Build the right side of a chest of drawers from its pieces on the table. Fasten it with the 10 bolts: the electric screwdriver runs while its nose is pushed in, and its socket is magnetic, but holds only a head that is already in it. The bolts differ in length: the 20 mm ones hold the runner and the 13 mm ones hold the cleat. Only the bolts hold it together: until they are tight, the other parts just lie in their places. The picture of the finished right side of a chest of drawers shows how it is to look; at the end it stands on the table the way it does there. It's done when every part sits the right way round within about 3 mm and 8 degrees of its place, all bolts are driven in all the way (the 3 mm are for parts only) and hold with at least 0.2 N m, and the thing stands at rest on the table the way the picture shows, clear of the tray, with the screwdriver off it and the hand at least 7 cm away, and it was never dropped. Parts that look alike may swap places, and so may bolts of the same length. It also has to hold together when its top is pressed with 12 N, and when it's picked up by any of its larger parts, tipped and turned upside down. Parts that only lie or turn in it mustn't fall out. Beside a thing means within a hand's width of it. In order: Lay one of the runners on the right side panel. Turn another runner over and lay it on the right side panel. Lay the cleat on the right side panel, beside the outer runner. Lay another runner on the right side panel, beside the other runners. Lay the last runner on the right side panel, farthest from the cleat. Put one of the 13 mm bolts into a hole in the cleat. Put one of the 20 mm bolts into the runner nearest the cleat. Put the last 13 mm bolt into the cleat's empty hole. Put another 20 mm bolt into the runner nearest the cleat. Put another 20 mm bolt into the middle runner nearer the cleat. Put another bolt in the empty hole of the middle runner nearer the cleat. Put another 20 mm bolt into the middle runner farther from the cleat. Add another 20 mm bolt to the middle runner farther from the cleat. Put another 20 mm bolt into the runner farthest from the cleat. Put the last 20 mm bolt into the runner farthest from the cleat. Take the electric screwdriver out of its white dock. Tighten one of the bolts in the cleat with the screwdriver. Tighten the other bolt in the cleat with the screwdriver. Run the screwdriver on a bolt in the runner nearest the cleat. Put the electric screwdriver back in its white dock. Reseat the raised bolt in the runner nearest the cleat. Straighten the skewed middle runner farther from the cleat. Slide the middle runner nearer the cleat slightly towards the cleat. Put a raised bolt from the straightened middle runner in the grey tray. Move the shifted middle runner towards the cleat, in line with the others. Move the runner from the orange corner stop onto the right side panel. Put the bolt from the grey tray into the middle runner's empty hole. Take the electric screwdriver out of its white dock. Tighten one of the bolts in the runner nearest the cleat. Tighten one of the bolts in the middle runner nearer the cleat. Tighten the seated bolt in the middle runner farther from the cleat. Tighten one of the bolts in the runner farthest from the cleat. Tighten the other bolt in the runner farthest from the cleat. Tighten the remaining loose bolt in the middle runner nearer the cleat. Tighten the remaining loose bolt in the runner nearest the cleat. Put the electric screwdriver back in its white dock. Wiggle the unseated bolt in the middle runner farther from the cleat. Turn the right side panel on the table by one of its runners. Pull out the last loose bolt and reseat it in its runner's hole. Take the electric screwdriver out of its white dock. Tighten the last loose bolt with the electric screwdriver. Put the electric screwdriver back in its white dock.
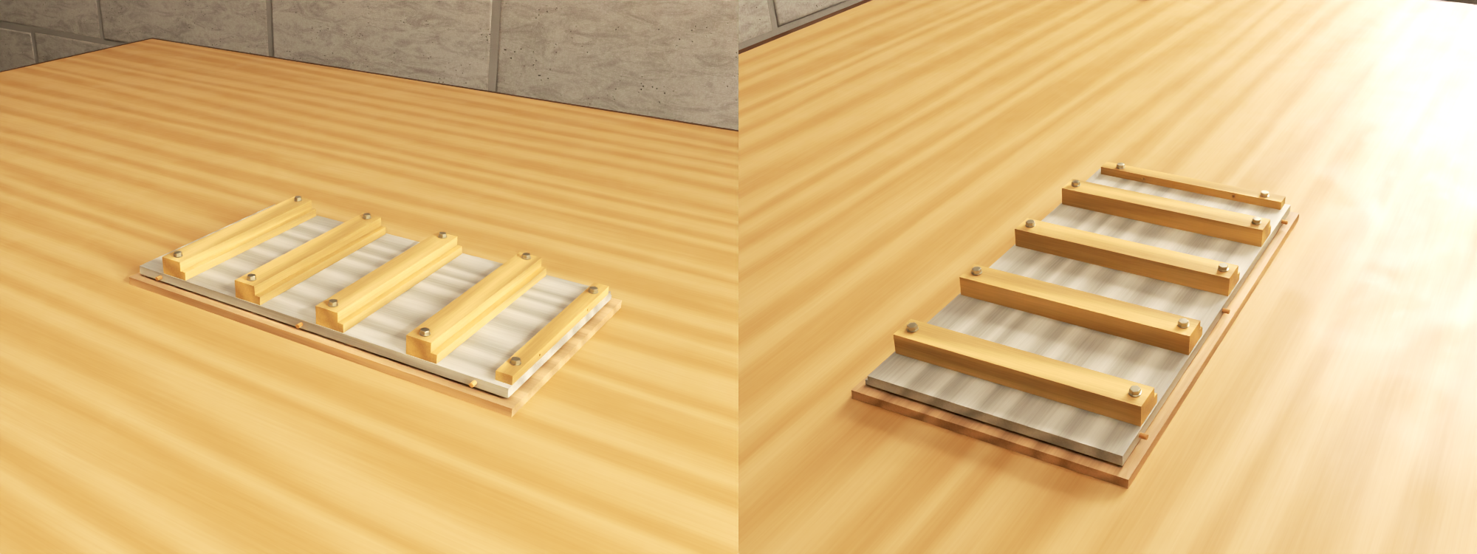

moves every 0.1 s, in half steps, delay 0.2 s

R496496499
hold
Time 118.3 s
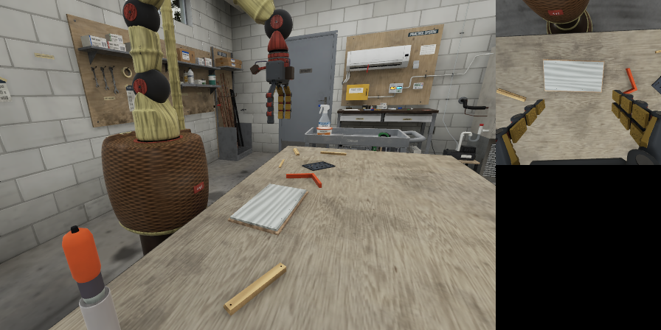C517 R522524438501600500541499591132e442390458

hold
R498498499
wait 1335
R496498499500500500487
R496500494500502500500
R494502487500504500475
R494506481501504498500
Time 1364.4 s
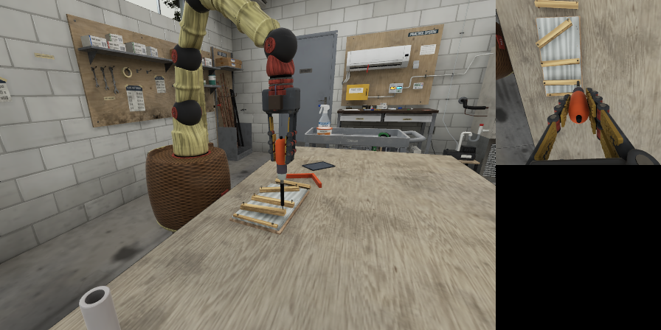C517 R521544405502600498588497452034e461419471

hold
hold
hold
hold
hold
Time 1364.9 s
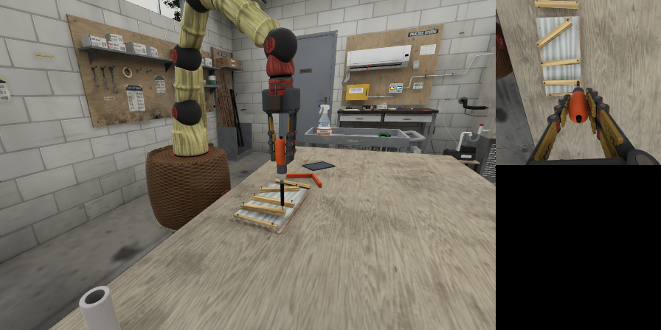C517 R521544405502600498588497452034e461419471

hold
hold
hold
hold
hold
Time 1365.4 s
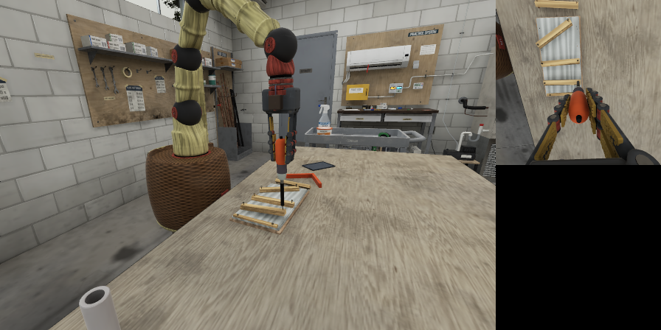C517 R521544405502600498588497452034e461419471

hold
hold
hold
hold
hold
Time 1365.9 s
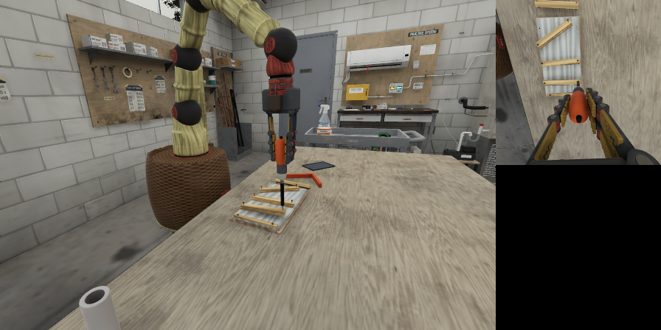C517 R521544405502600498588497452034e461419471

hold
hold
hold
hold
hold
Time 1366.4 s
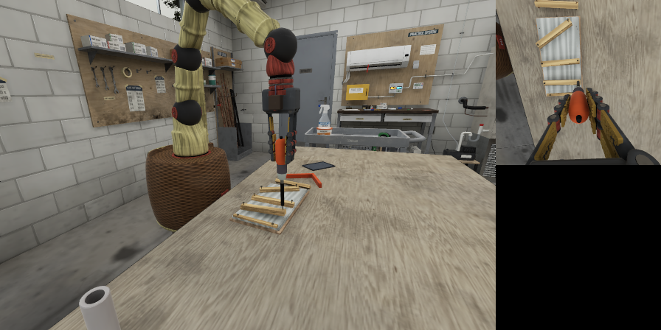C517 R521544405502600498588497452034e461419471

hold
hold
hold
hold
hold
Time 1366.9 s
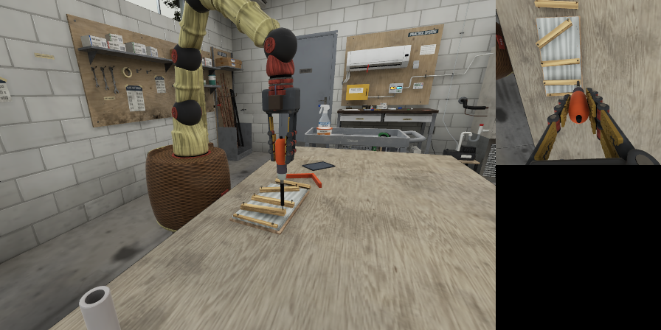C517 R521544405502600498588497452034e461419471

hold
hold
hold
hold
hold
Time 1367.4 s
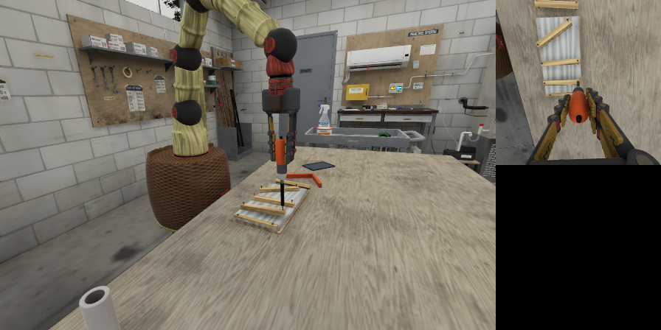C517 R521544405502600498588497452034e461419471

hold
hold
hold
hold
hold
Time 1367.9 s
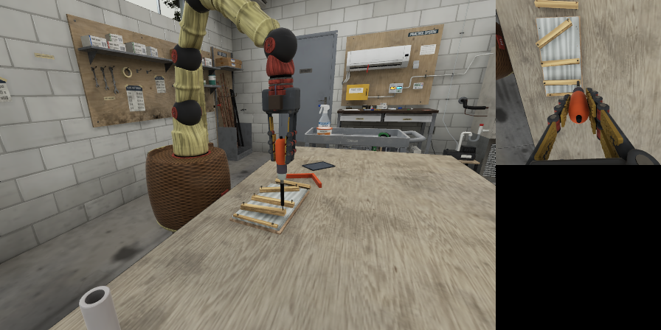C517 R521544405502600498588497452034e461419471

hold
hold
hold
hold
hold
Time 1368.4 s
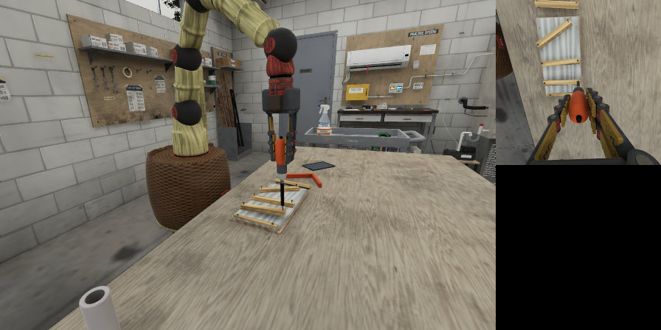C517 R521544405502600498588497452034e461419471

hold
hold
hold
hold
hold
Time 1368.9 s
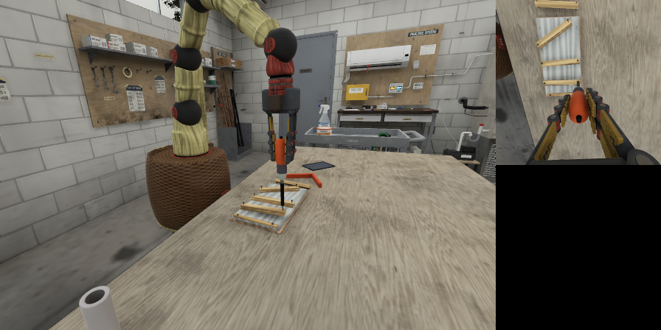C517 R521544405502600498588497452034e461419471

hold
hold
hold
hold
hold
hold
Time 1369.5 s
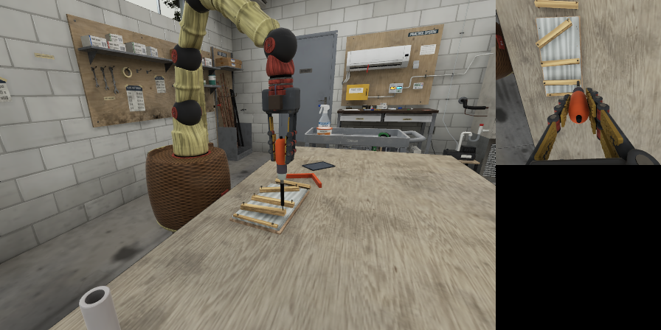C517 R521544405502600498588497452034e461419471

hold
hold
hold
hold
hold
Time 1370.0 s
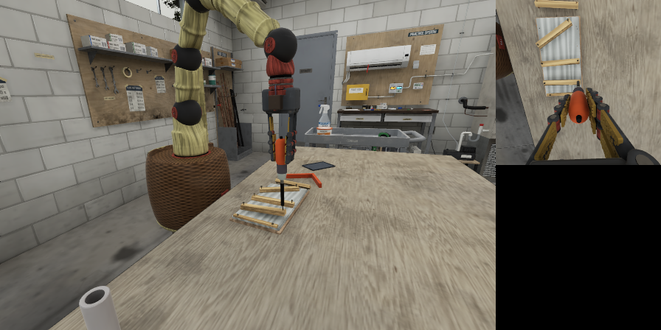C517 R521544405502600498588497452034e461419471

hold
hold
hold
hold
hold
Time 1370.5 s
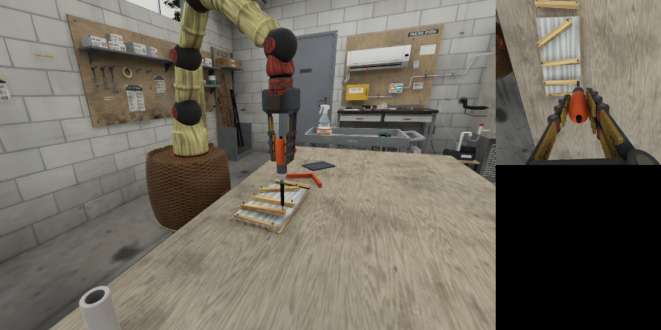C517 R521544405502600498588497452034e461419471

hold
hold
hold
hold
hold
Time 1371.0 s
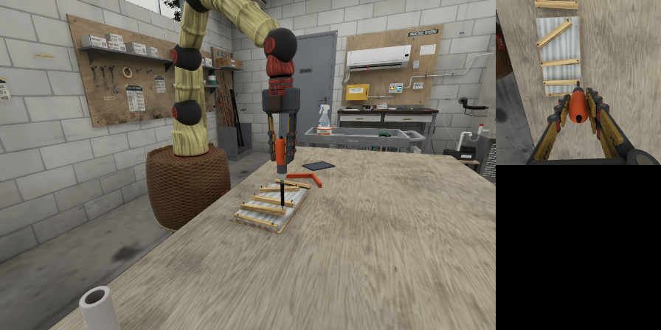C517 R521544405502600498588497452034e461419471

hold
hold
hold
hold
hold
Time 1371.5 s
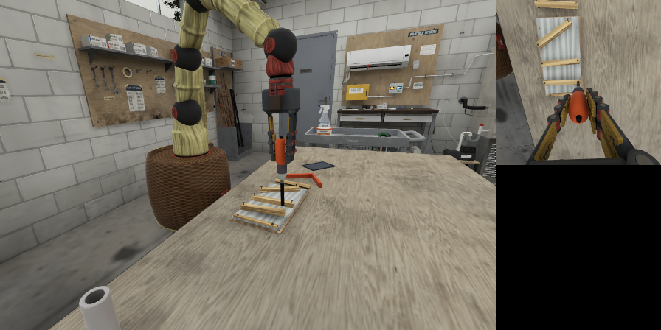C517 R521544405502600498588497452034e461419471

hold
hold
hold
hold
hold
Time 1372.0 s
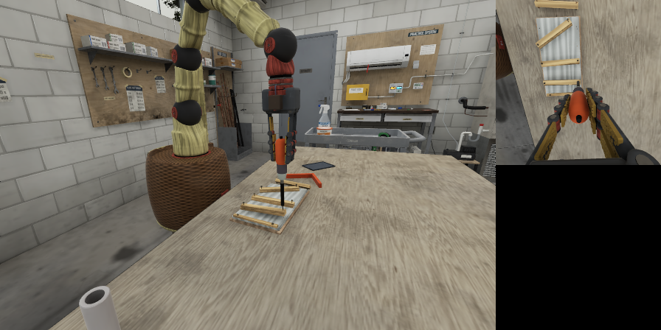C517 R521544405502600498588497452034e461419471

hold
R499496504
R500498504499500502500
R500498504
R502498505499500502500
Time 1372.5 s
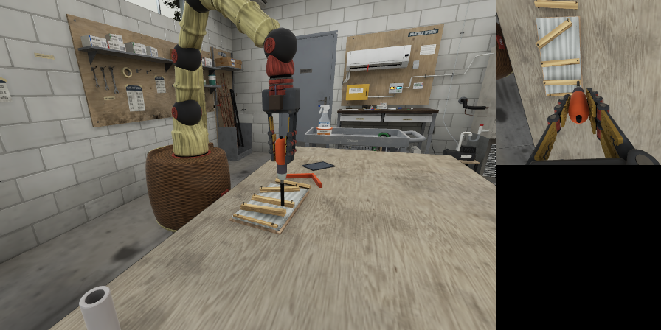C517 R521544405502600498588497452034e461419471

R502500505499500502500
R500500504
R500500504499500502500
R500498504
R501498503499500504500
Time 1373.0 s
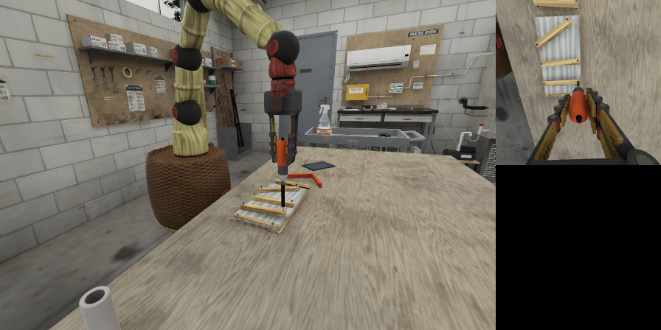C517 R522545405501600497588498452034e462419471

R501498503
R500498504499500502500
R500498504
R499498504
hold
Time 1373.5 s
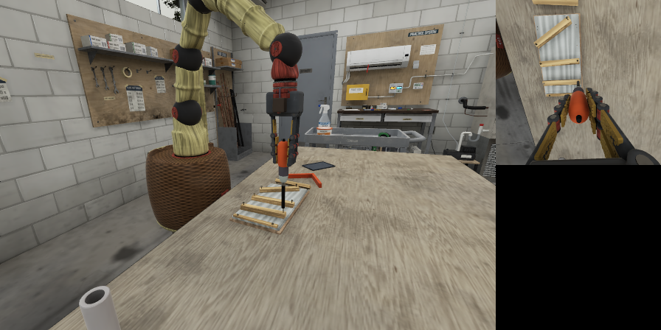C517 R523546406499600496588499452034e463419471

R499498504
hold
hold
R497496501
R497498503
